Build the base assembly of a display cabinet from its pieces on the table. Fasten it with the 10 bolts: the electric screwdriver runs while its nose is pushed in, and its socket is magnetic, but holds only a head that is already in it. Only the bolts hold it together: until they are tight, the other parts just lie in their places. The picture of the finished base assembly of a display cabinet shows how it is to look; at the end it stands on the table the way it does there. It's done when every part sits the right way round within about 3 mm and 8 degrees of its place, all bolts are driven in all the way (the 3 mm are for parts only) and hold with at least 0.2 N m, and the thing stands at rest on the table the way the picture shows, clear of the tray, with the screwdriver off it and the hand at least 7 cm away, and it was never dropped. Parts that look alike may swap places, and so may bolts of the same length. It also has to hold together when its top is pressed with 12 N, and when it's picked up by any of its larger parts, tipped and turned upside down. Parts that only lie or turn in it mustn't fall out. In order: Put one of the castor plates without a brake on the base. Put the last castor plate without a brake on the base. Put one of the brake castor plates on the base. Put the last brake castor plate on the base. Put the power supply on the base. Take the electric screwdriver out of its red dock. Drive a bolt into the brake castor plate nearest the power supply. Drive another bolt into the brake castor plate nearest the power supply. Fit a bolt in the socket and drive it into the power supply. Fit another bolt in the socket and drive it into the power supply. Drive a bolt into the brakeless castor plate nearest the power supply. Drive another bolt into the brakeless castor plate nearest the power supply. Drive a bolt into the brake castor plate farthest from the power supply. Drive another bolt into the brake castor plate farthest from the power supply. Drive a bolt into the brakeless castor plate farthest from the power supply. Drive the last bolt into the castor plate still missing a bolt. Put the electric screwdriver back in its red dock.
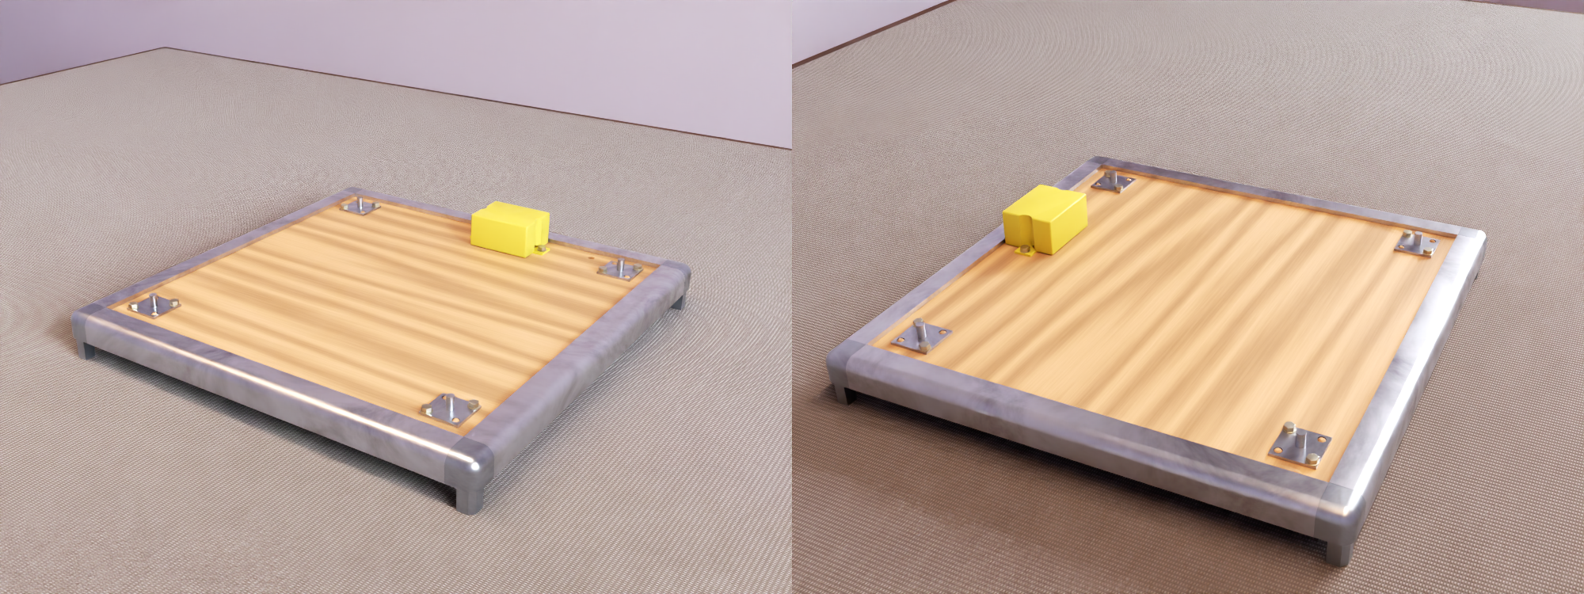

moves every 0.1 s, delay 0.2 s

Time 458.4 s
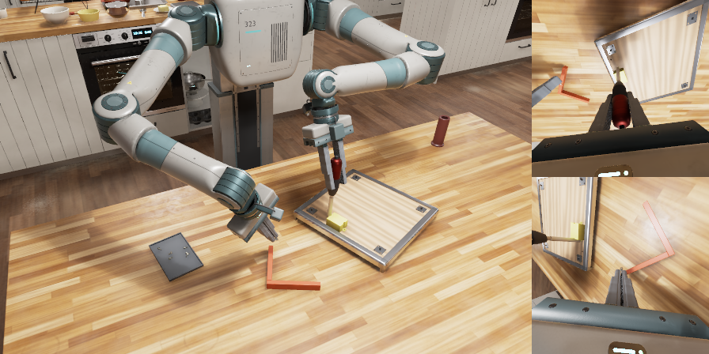C536 R506689443531587538448549430002e414612463 L547664466520593470582501558032e607602527

R563495512487451473500
R562494511486452472500 L501503501
R562495511486452471500
R561495511486453470500 L501504501
R560495511486454470500
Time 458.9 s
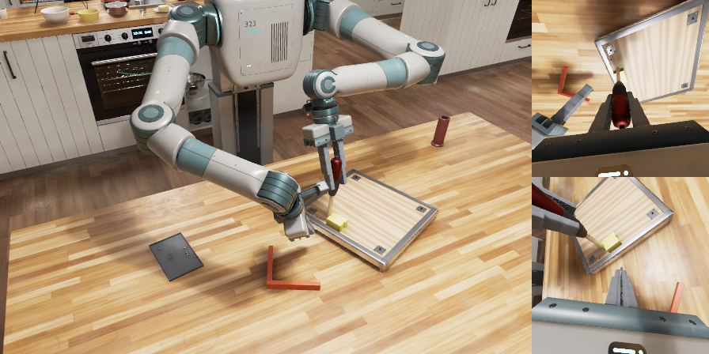C536 R531687448533582546520541411002e434618461 L547665466520593470582501558032e607602527

R558496511486457471500
R550500511488465475500
R540506510491475482500
R530514509495485489500
R524519509497493494500
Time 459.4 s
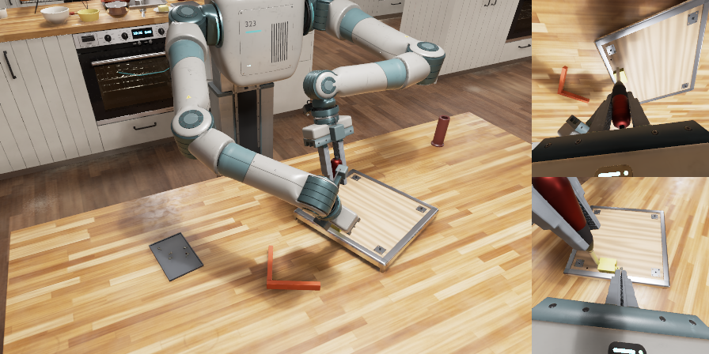C536 R553686451536578552576508436002e457622464 L547665466520594470582501558032e607603527

R518520508 L500503501
R512516506
R506512503
R502509502
R501508501 L501501501
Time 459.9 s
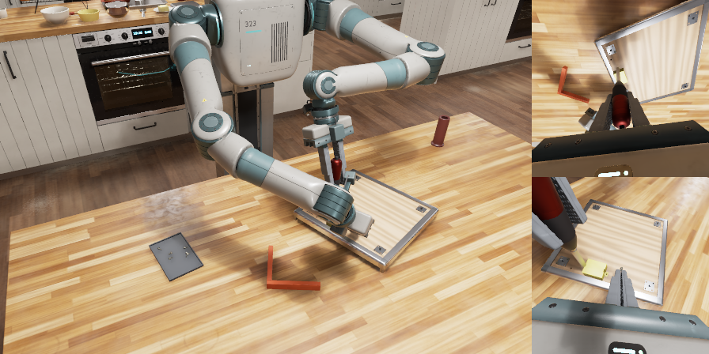C536 R561693454537577553582500443002e468626468 L547665466520593470582501558032e607603527

R500507501 L501498501
hold
L501499501
hold
hold
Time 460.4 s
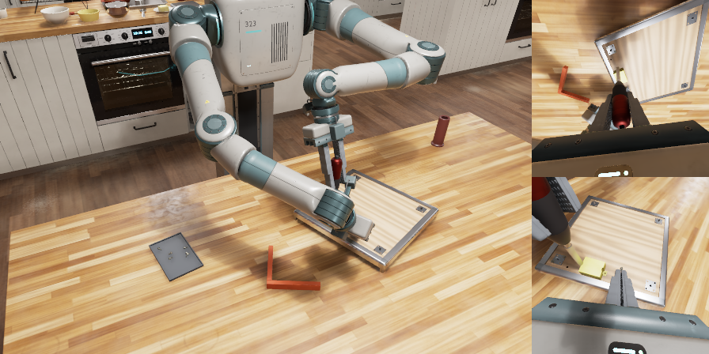C536 R562696454537577553582500443002e470628469 L547664466520594470582501558032e607602527

hold
hold
hold
hold
hold
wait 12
